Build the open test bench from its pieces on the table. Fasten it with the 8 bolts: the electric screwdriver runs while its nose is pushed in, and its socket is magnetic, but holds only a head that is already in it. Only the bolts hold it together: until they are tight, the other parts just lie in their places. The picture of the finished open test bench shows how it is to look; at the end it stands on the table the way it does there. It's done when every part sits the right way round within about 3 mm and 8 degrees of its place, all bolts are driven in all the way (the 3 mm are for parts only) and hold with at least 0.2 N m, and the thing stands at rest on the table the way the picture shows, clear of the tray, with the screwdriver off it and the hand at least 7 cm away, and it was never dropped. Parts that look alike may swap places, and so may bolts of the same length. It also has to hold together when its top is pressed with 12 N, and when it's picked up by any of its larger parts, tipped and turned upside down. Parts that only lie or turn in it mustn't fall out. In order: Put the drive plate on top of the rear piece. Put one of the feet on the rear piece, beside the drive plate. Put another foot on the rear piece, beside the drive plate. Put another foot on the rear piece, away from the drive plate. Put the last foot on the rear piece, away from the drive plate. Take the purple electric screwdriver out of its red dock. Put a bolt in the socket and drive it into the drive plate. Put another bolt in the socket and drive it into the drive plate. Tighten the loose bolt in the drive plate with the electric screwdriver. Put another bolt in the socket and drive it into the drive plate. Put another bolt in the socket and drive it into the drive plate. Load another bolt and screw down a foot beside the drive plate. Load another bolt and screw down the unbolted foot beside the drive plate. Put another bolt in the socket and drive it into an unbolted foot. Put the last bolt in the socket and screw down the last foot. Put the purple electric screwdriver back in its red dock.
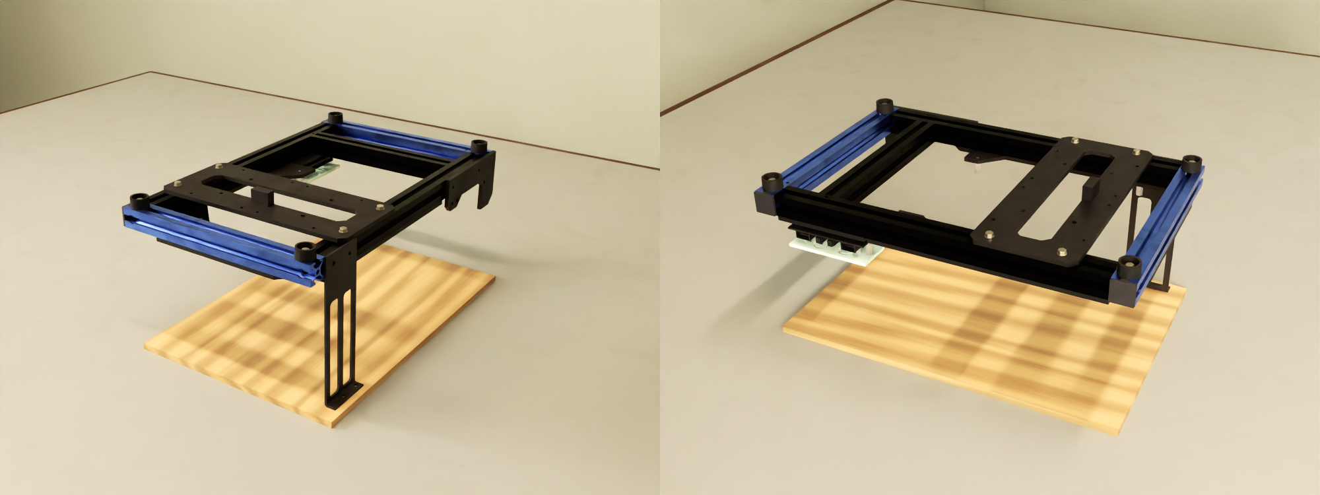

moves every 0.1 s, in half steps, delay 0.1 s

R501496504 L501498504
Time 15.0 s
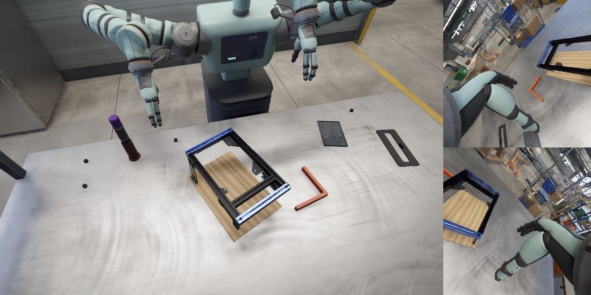C551 R448611378500600502518502402081t513490603i518589604m503589605e393571453 L557595402499600499480501598081t513510603i518411604m503410605e623558448

hold
hold
L502496502
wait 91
L488498501
L462498494
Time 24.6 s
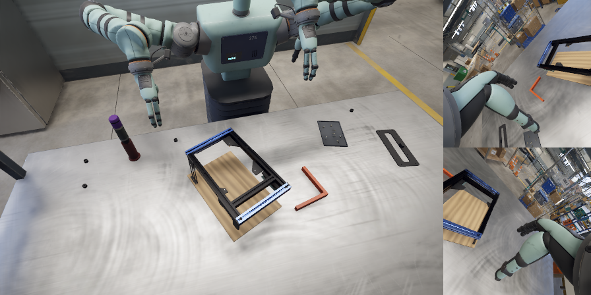C551 R448611378500600502518502402081t513490603i518589604m503589605e393571453 L557595402499600499480501598081t513510603i518411604m503410605e623558448

R500498502 L442498488
L434498488
L447498491
L475496499
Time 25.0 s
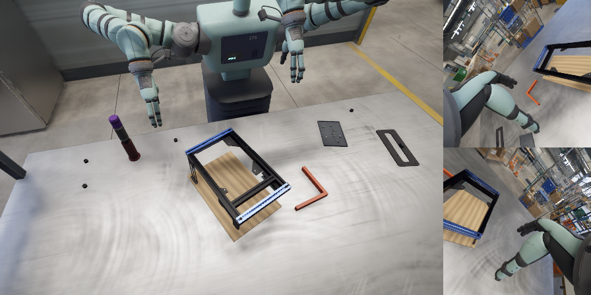C551 R448611378500600502518502402081t513490603i518589604m503589605e393571453 L546595399499600499480501598081t513510603i518411604m503410605e613555441

hold
hold
hold
R500496502 L500496502
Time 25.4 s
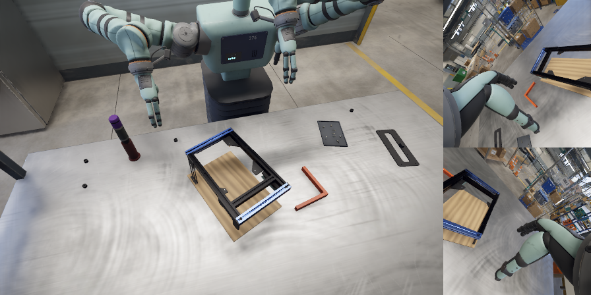C551 R448611378500600502518502402081t513490603i518589604m503589605e393571453 L543595399499600499480501598081t513510603i518411604m503410605e611554440

R498484502e500490500 L497486505e494470518
R499468504498500500500e500474500 L499468506498500500500e488432540
R500458508e495472495 L502456508e487420544
R502462508 L502462508e487432534
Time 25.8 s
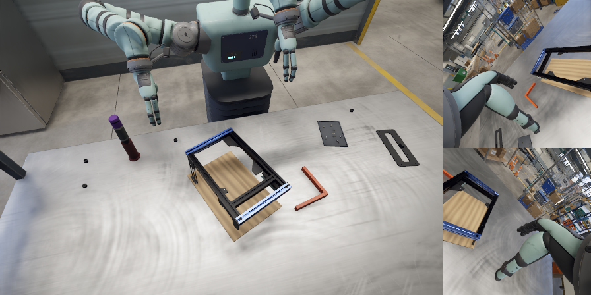C551 R447608378500600501518501402081t513490603i518589604m503589605e393568454 L542592399499600499480501598081t513510603i518411604m503410605e609547445

R502482502 L502482502e488456521
R503498495502500500500 L503498493
R503502495 L505502493502500500500e497496503
hold
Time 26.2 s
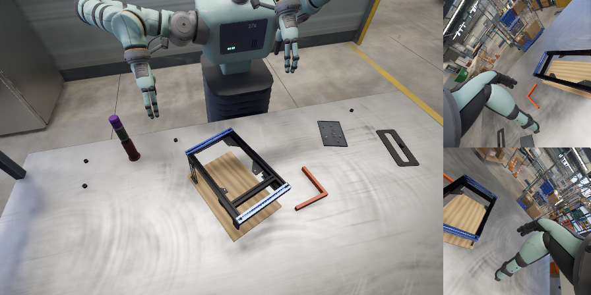C551 R447603379500600502518502402081t513490603i518589604m503589605e392566452 L542587399499600498480502598081t513510603i518411604m503410605e607536450

hold
hold
L500494508
B500506500
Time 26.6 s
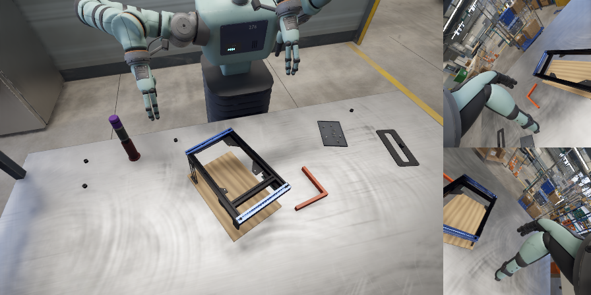C551 R448604378500600502518502402081t513490603i518589604m503589605e392566452 L543587398499600499480501598081t513510603i518411604m503410605e607536451

B500516500
B500528500
B500539500
B500548500
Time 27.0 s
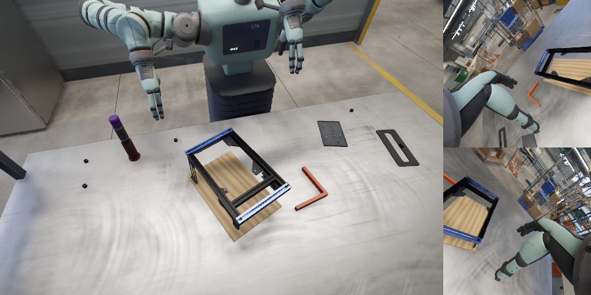C551 R453604379500600502518502402081t513490603i518589604m503589605e399567453 L547587400500600499480501598081t513510603i518411604m503410605e614536452

B500556500
B499561500
B499563500
B500563500
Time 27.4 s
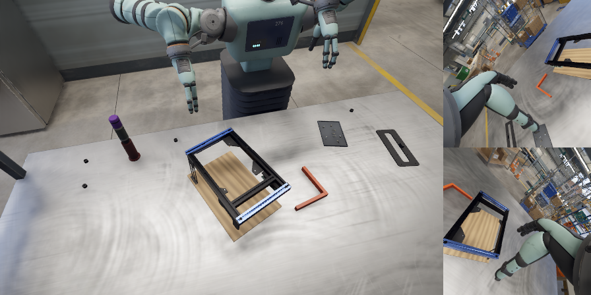C551 R478603384500600502518502402081t513490603i518589604m503589605e422567458 L573587405499600499480501598081t513510603i518411604m503410605e637536457

B500561500
B500556500
B500549500
B500539500
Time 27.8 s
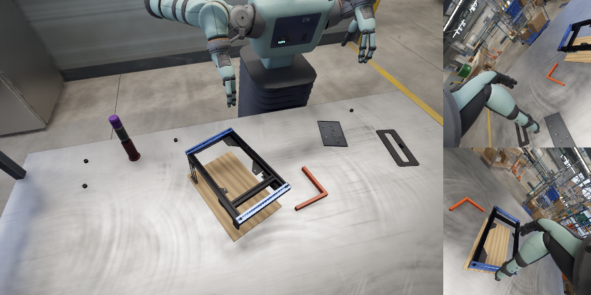C551 R504603390499600502518502402081t513490603i518589604m503589605e448566463 L599587410499600499480501598081t513510603i518411604m503410605e663536462

B500528500
B500517500
hold
hold
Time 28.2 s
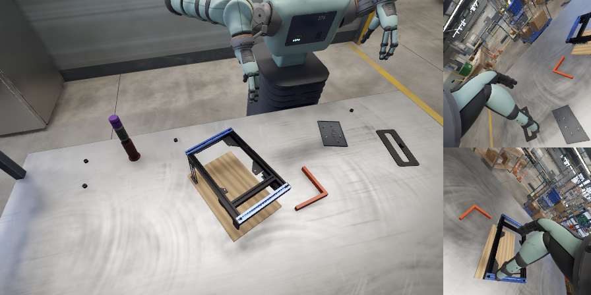C551 R518603392499600502518502402081t513490603i518589604m503589605e461566466 L613587413499600499480501598081t513510603i518411604m503410605e675536465

hold
hold
hold
hold
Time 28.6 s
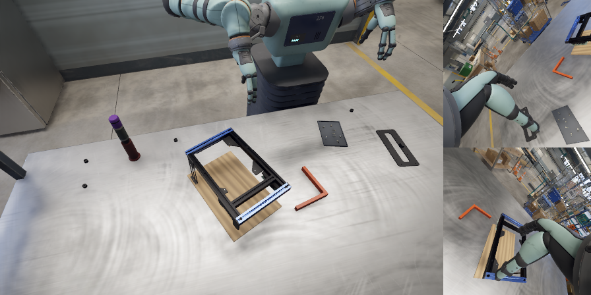C551 R516604392500600502518502402081t513490603i518589604m503589605e461566466 L611587413499600499480501598081t513510603i518411604m503410605e676536465

hold
hold
hold
hold
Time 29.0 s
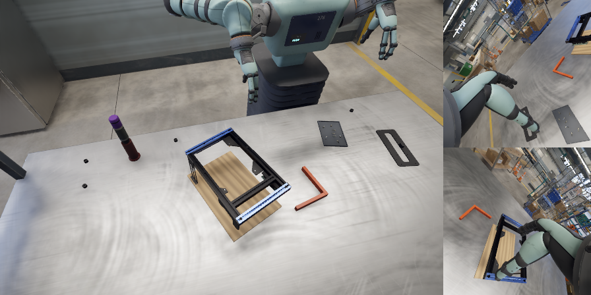C551 R517603392500600502518502402081t513490603i518589604m503589605e461566466 L612587413499600499480501598081t513510603i518411604m503410605e676536465

hold
hold
Li499500500m500511500
Li497500500m500533492
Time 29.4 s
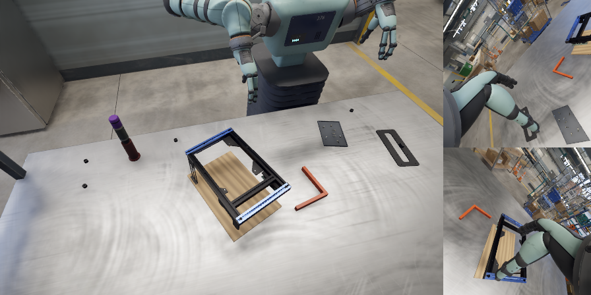C551 R517603392500600502518502402081t513490603i518589604m503589605e461566466 L611587413499600499480501598081t513510603i518411604m503410605e676536465

Li496500500m501547473
Li496500500m502538461
Lm502519467
hold
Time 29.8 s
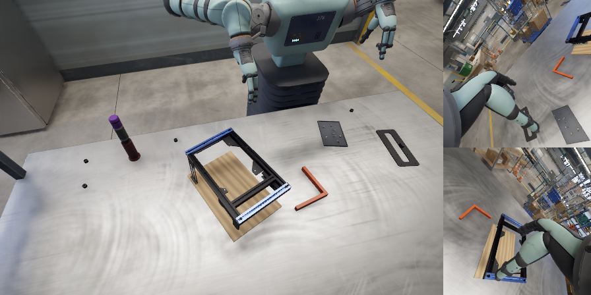C551 R517604392500600502518502402081t513490603i518589604m503589605e461566466 L611587413499600499480501598063t513510603i514411604m504458580e676536465

hold
hold
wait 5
Li500501500
L504502501500502500500t500494501i500506501
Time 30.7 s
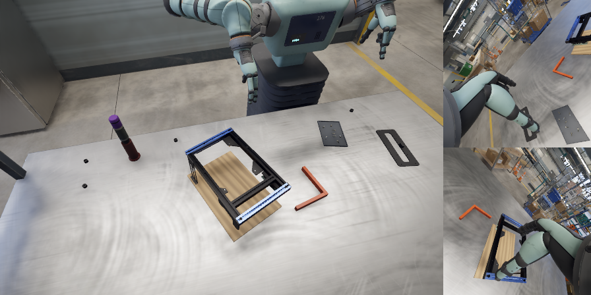C551 R517603392500600502518502402081t513490603i518589604m503589605e461566466 L611587413499600499480501598060t513510603i513413604m505463563e676536465

L510508500500508500500t500491499i500511494
L522516497500516500500t500488495i500510491
L537526492500524500500t500487488i500507487
L548532487500534500500t500489488i500508490
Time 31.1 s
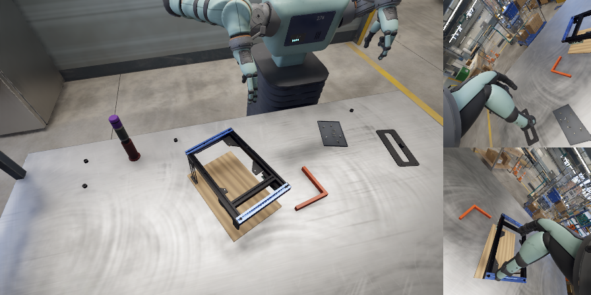C551 R516604392500600502518502402081t513490603i518589604m503589605e461566466 L615590412499600499489501599041t513499601i513427599m505463563e679539464

L554534484500540500500t501489491i501510494
L555534481498542502500t501490496i501510497
L557534481498542502500t501490499
L558534483500542500500t500496500i501505500
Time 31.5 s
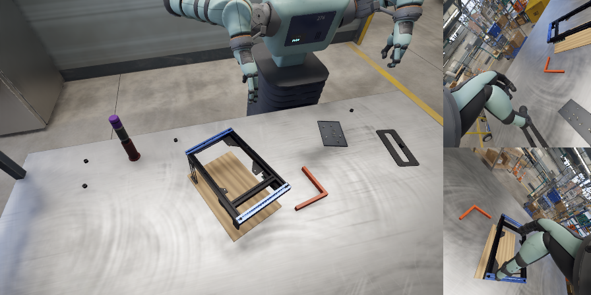C551 R517603392500600502518502402081t513490603i518589604m503589605e461566466 L626598407498600499519501598022t514485591i514438591m505463563e694552466

L556536483500544500500i501504501
L556538483500544500500
L556540483500544500500t500499500i500502500
L556542483500544500500t501496500
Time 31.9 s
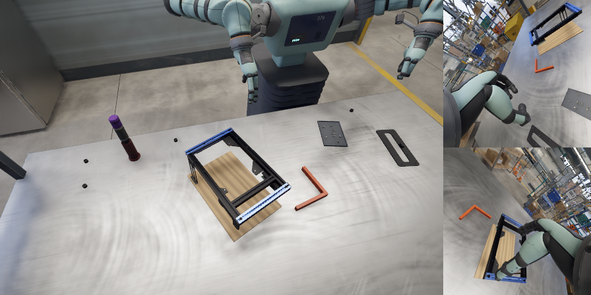C551 R517603392500600502518502402081t513490603i518589604m503589605e461566466 L639607403498600500550501587017t514482591i515443592m505463563e705565471

L556546483500544500500t500498499i500503499m500500499
L556548483498542500500t500492497i501509496m500500497
L556552483498542498500t501487495i502513494
L556558483500544498500t500500501i499497501m500500501
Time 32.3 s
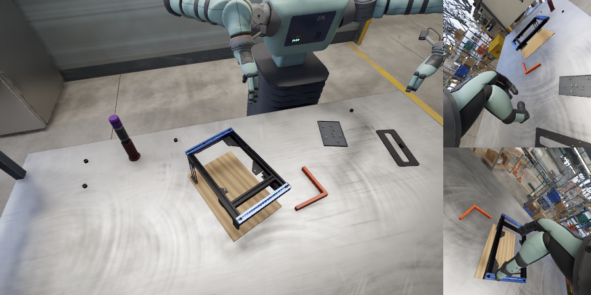C551 R517603392500600502518502402081t513490603i518589604m503589605e461566466 L651618398497600500575502566008t514476589i515449589m505463561e709576473

L556564483500544500500
L553568482500542500500
L552572484500540498500
L546576488500538498500
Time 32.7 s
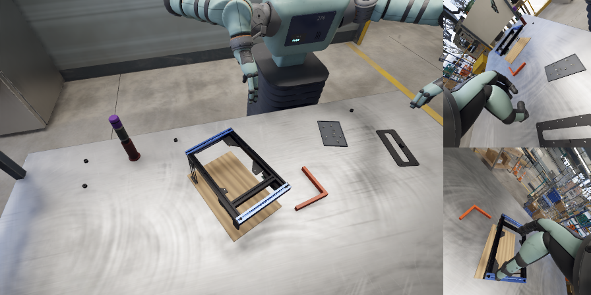C551 R517603392500600502518502402081t513490603i518589604m503589605e461566466 L664633393497600501592502538011t514477591i514444591m505463562e709587469

L541578489498534498500
L537580490498530498500e475544469
L531584491500524498500
L524584490500518498500
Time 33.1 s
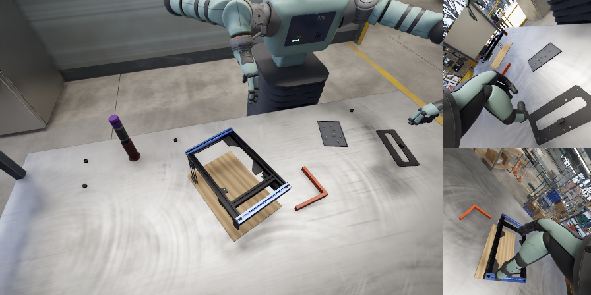C551 R517603392500600502518502402081t513490603i518589604m503589605e461566466 L673651390497600502599502514012t514478591i514444591m505463563e705598463

L519580494500514498500
L512564497500510498500
L508544500498506498500e474534485
L504522501497504497500
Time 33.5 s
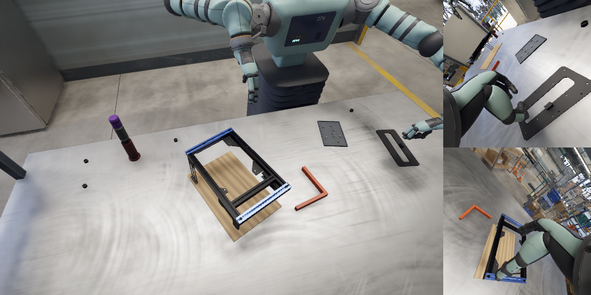C551 R517603392500600502518502402081t513490603i518589604m503589605e461566466 L676668389497600502600503504012t514478591i514444591m505463563e698608458

hold
hold
hold
hold
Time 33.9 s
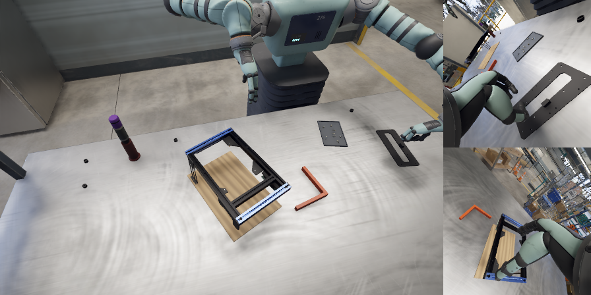C551 R517603392500600502518502402081t513490603i518589604m503589605e461566466 L677670388499600501600501503012t514478591i514444591m505463563e696610457

hold
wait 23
L501500504
L505514511
L509530521
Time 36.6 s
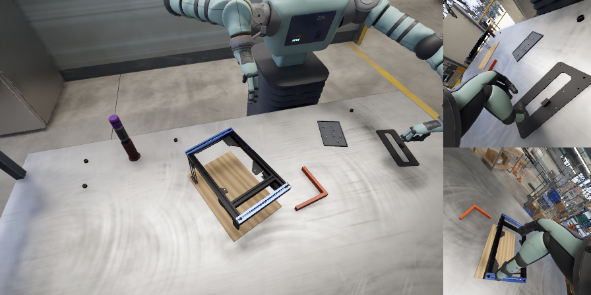C551 R517603392500600502518502402081t513490603i518589604m503589605e461566466 L677671389499600501600501503012t514478591i514444591m505463563e696610457

L512544528
L515552529
L511542520
L502528510
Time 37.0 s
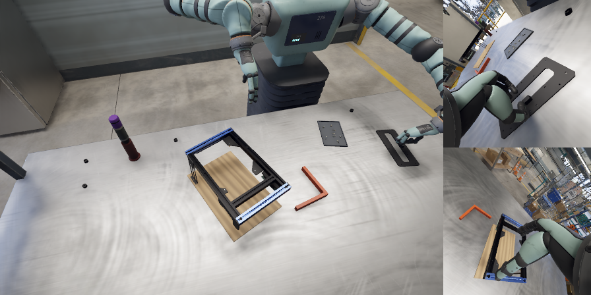C551 R517603392500600502518502402081t513490603i518589604m503589605e461566466 L680681394499600501600501503012t514478591i514444591m505463563e698615461

L499516504
L498510502
L498504502
hold
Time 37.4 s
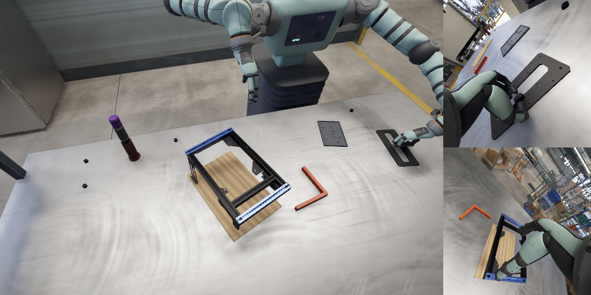C551 R517603392500600502518502402081t513490603i518589604m503589605e461566466 L680685394499600501600501503012t514478591i514444591m505463563e697618461

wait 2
L500496502
Lt501495500i501504500
Li501505500
hold
Lt500498500i500505500
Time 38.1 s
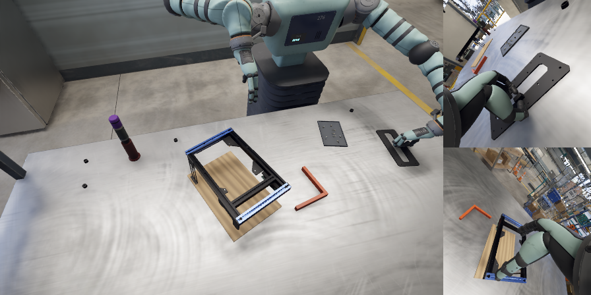C551 R517603392500600502518502402081t513490603i518589604m503589605e461566466 L680685394499600501600501503007t515475591i515447591m505463563e696618461

Li500505500
Lt500499500i501505500
Lt500498500i501505500
Lt500496500i501505500
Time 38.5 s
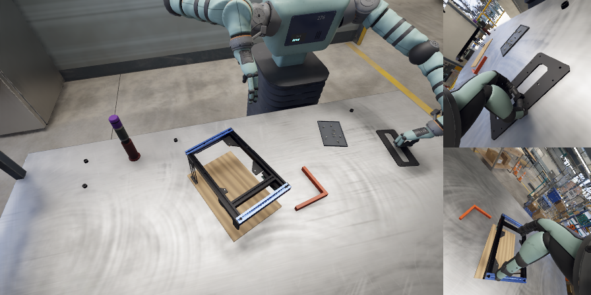C551 R517603392500600502518502402081t513490603i518589604m503589605e461566466 L680685394499600501600501503002t515472591i515452592m506463563e696618461

Lt500496500i499500500
Lt500500499i500501499
Lt500498498i500503498m500500498
Li501504498m500500497
Lt500497498i501504498
Lm500500497
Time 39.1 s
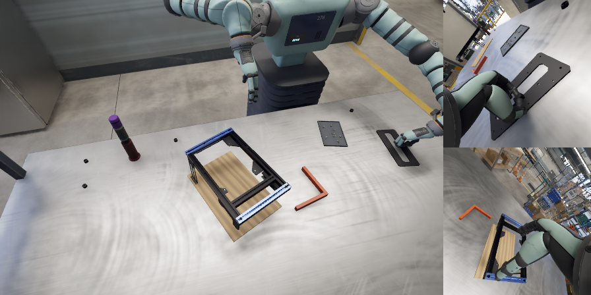C551 R517603392500600502518502402081t513490603i518589604m503589605e461566466 L680685394499600501600501503000t515471591i516455592m506463560e696618461

hold
Lm500500497
L500494502
L498488502m500500498
L498480502
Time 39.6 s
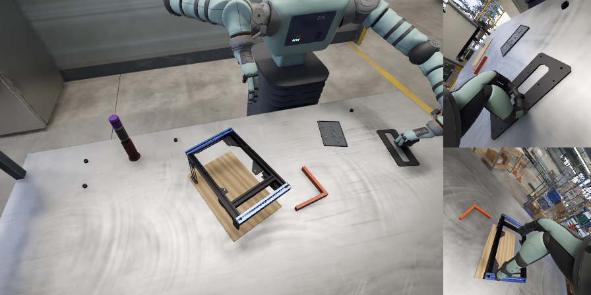C551 R517603392500600502518502402081t513490603i518589604m503589605e461566466 L680685394499600501600501503000t515471590i516455592m506463557e697618461

L499466504
L501456504
L501458504
L500468502
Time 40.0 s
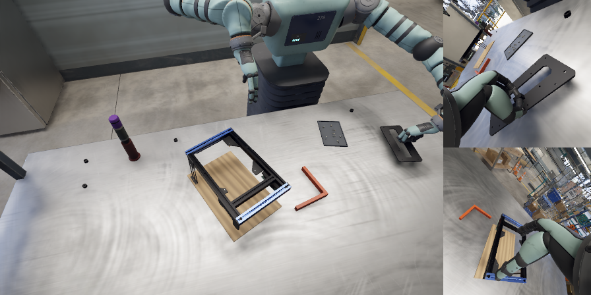C551 R517603392500600502518502402081t513490603i518589604m503589605e461566466 L680678394499600501600501503000t514471590i516455592m506463556e699615462

L498484502500500502500
L500494502
Lt501497499
hold
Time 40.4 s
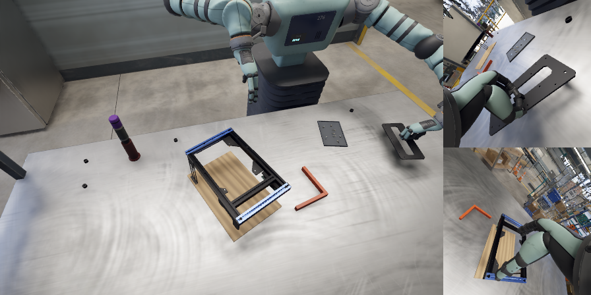C551 R517603392500600502518502402081t513490603i518589604m503589605e461566466 L680675394498600501600502503000t514471590i516455592m506463556e700614463

hold
hold
hold
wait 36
L498474502
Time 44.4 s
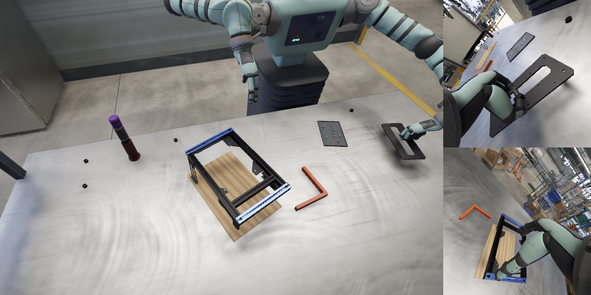C551 R517603392500600502518502402081t513490603i518589604m503589605e461566466 L680675394498600501600502503000t515471590i516455592m506463556e700614463

L500438502
L500416502e517454502
L500412502
L500414502
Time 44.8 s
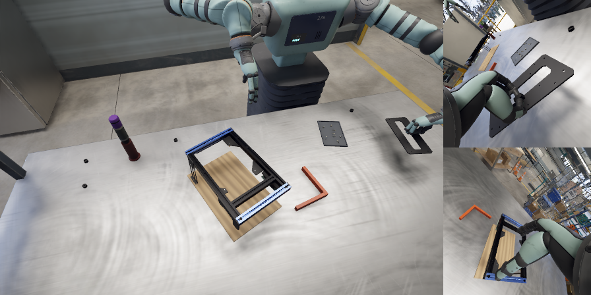C551 R517603392500600502518502402081t513490603i518589604m503589605e461566466 L680664394499600501600501503000t515471590i516455592m506463556e703607464

L498414502
L498414502
L500414500
L500436500
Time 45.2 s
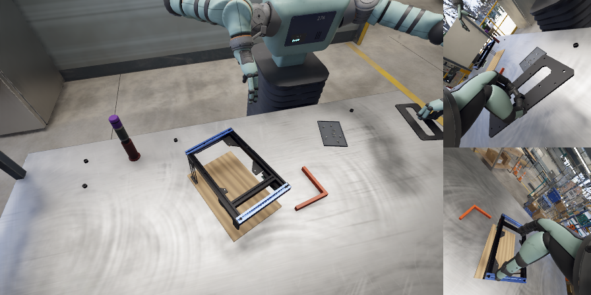C551 R517603392500600502518502402081t513490603i518589604m503589605e461566466 L680646394499600501600501503000t515471590i516455592m506463556e706598465

L498470502
hold
Lt501497499
hold
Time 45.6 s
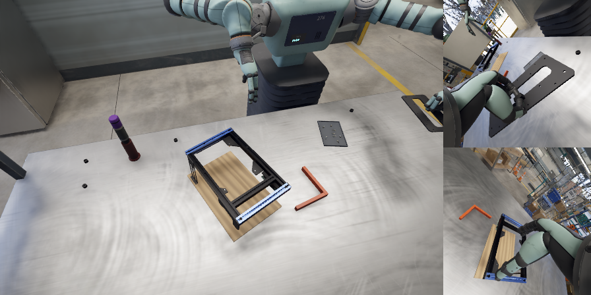C551 R517603392500600502518502402081t513490603i518589604m503589605e461566466 L680638394498600501600502503000t515471590i516455592m506463556e706594464

hold
B499495500
B498487500
B498479500
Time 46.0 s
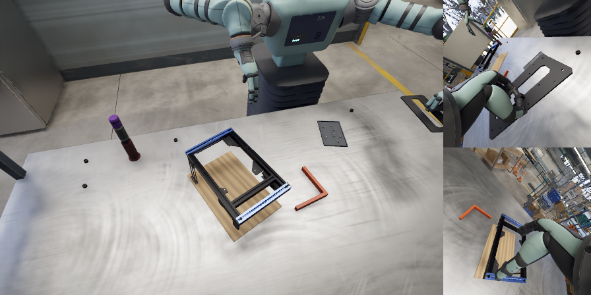C551 R517603392499600502518502402081t513490603i518589604m503589605e460566466 L679638394498600501600502503000t515471591i516455592m506463556e705595464

B497471500
B495463500
B494455500
B494449500
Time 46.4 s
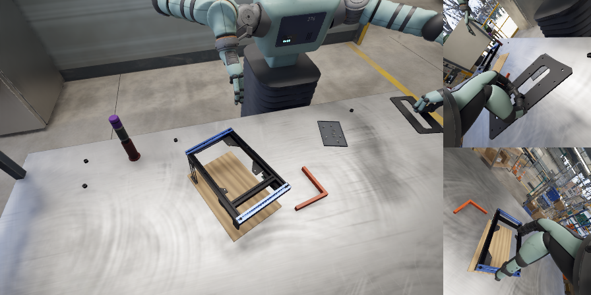C551 R504603391499600502518502402081t513490603i518589604m503589605e448566466 L667638393498600501600502503000t515471591i516455592m506463556e692594463

B494444500
B493440499
B492436499
B492433500
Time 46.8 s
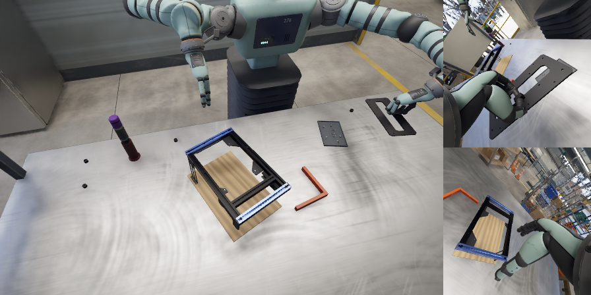C551 R483603390499600502518502402081t513490603i518589604m503589605e424566463 L646638391498600501600502503000t515471591i516455592m506463556e668595461

B492432500
B492431500
B492431500
B492433500
